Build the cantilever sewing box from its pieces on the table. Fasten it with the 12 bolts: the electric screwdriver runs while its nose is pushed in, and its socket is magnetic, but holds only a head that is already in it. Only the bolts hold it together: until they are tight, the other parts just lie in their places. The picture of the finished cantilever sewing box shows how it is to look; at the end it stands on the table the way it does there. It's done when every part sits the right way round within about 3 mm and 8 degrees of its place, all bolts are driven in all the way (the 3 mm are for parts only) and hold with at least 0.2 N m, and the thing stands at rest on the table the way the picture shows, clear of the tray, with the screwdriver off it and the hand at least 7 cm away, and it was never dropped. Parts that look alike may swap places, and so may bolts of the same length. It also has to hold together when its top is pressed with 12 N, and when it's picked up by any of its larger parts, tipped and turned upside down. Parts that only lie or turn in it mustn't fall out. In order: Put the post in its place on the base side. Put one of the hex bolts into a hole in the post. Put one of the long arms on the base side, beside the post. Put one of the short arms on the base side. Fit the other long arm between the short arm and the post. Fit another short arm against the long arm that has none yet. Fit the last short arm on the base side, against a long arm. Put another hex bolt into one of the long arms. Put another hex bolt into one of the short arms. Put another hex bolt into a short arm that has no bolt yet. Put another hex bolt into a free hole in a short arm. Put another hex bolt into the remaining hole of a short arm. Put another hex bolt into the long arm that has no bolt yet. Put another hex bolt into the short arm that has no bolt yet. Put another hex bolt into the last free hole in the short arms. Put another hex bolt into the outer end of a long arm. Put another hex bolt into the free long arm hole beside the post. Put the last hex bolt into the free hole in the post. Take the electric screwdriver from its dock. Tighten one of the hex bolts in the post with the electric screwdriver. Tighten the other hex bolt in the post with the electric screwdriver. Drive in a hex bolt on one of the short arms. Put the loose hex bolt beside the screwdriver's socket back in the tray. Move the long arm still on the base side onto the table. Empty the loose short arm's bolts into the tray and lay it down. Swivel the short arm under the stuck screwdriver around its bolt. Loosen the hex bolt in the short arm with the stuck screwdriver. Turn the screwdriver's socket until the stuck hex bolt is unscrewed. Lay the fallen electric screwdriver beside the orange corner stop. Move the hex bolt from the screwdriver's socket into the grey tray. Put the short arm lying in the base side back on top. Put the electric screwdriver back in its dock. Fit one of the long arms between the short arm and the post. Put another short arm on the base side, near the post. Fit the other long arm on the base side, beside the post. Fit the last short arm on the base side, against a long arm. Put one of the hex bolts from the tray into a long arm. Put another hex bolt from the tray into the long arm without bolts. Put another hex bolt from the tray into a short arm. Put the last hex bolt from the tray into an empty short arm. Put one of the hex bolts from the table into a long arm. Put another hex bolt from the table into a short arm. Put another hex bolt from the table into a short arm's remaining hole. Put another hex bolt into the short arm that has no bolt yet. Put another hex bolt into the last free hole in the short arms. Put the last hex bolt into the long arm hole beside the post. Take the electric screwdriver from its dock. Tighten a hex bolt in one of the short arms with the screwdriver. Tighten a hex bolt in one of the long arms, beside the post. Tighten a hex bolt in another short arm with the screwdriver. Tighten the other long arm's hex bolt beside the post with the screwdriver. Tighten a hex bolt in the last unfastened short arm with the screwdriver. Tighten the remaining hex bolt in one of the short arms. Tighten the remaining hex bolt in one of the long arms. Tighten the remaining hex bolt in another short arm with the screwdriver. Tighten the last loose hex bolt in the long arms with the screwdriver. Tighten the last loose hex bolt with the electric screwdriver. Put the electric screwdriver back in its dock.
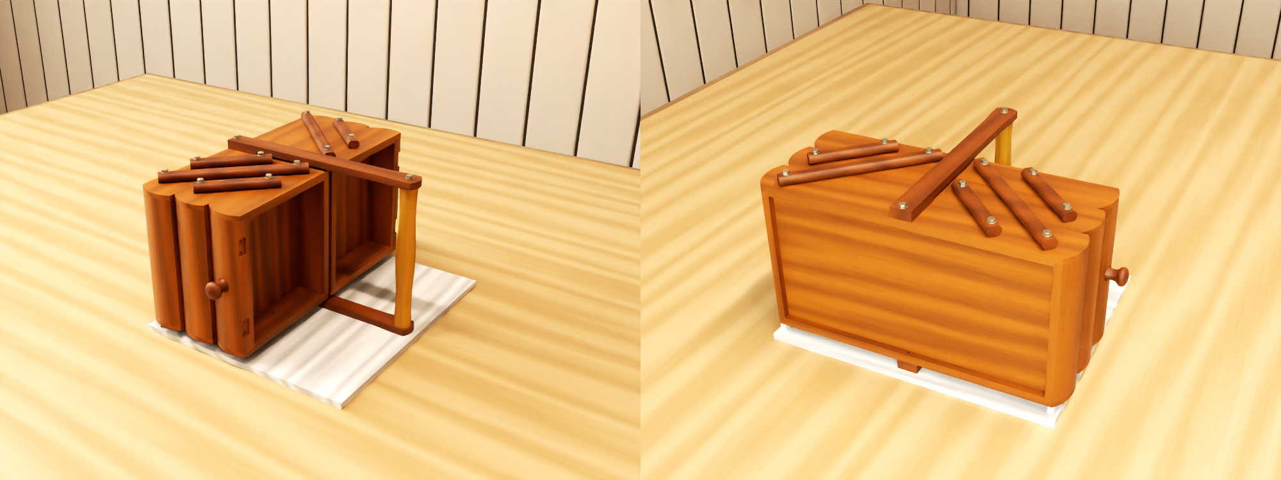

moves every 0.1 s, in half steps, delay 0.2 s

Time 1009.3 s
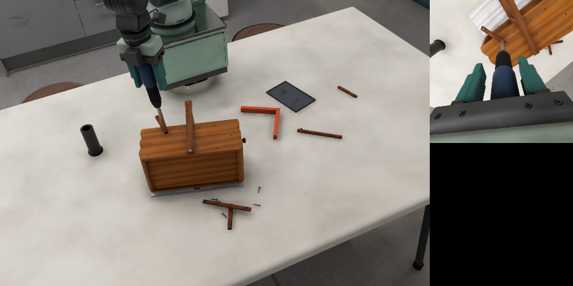C544 R448653462505600498594494466055e469554530

hold
R500500500500500500485
hold
hold
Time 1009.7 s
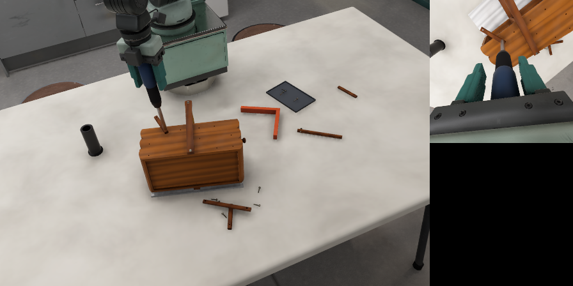C544 R448653462505600498594494466055e468554530

hold
hold
hold
R500502500500500500460
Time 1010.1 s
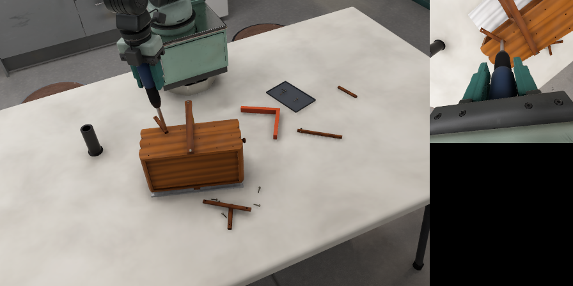C544 R448653462505600498594494466040e469554530

hold
hold
hold
hold
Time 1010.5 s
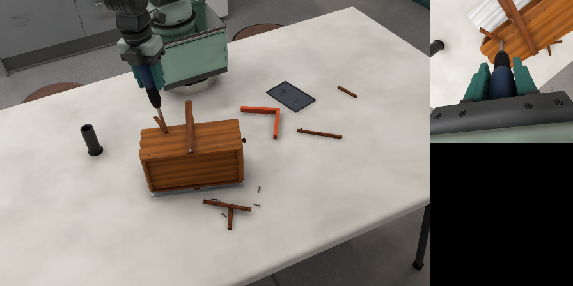C544 R448653462506600498594494466039e468554530

hold
hold
R497500500
hold
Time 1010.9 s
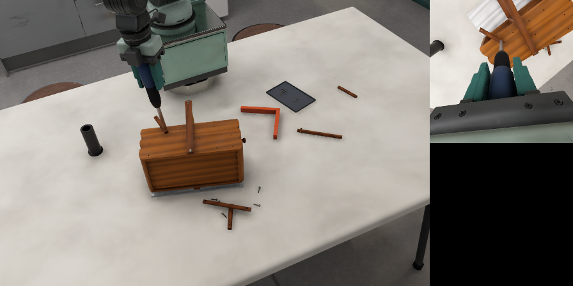C544 R448653462506600498594493466039e468554530

R497502500
R497500500
hold
hold
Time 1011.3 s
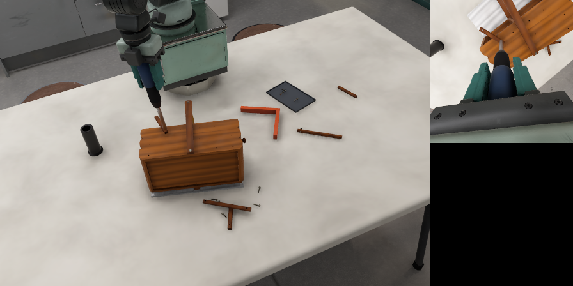C544 R448653462506600498594493466038e468554530

hold
hold
R499502501
hold
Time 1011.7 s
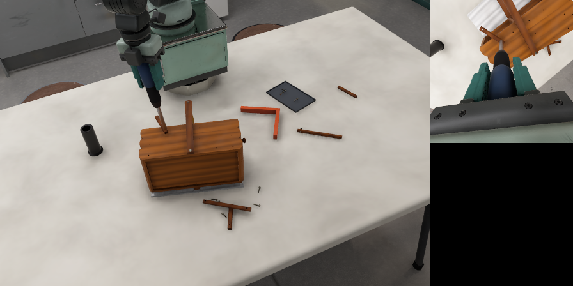C544 R448653462507600498594493466038e468554530

R499506501
R499512501
R499516501
R499514501
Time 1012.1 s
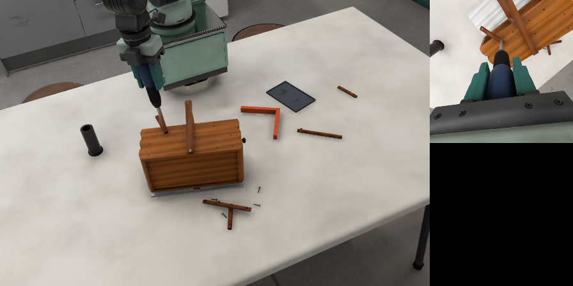C544 R448653462506600497594493466037e468554530

R500514503
R499518501
hold
R499520501
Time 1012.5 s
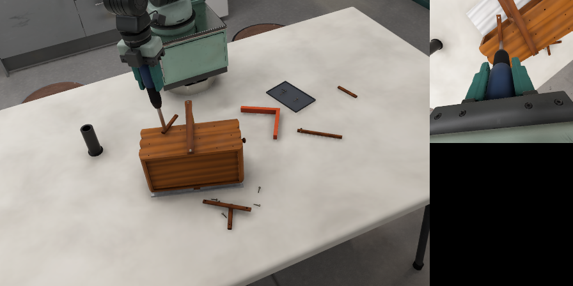C544 R448654462506600496594493468035e468554530

hold
hold
hold
R499522501
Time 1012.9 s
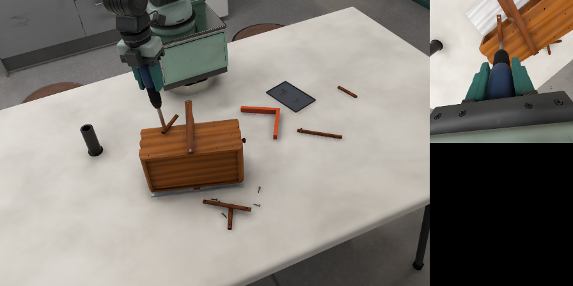C544 R448654462506600496594493466035e468554530

hold
hold
R499520501
hold
